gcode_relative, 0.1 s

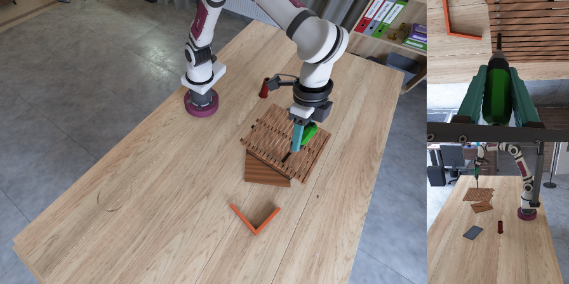R 457 -162 308, 28 -5 -96, 18 98 0, 31. Camera 410 -489 725, -28 41 -87, 82 57 0

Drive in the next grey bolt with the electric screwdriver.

G91 G1 X0.0 Y0.0 Z0.0 A0.0 B0.0 C0.0 S0.2
